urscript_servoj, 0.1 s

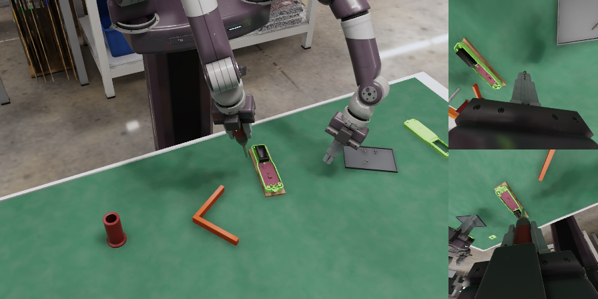R joints -8 33 32 81 27 44 18, 453 -64 955, -16 30 -94, -54 -82 -18, 32. L joints 7 62 28 55 28 45 -84, 531 173 834, -5 -35 -94, 82 53 -24, 2. Torso joints 779. Base. Camera 1166 -463 1682, -64 32 -69, 44 90 1
servoj([-0.1351, 0.5820, 0.5543, 1.4071, 0.4699, 0.7704, 0.3151]) # right
rq_move(167) # right
servoj([0.1254, 1.0747, 0.4911, 0.9521, 0.4938, 0.7901, -1.4726]) # left
rq_move(251) # left
set_torso([0.779])
set_base([0.000, 0.000, 0.0000])

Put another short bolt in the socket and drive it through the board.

servoj([-0.0663, 0.5733, 0.5773, 1.3799, 0.5310, 0.8177, -0.0196]) # right
rq_move(195) # right
servoj([0.0921, 1.0666, 0.4895, 0.9837, 0.5738, 0.7855, -1.2563]) # left
rq_move(255) # left
set_base([0.000, 0.000, -0.0002])
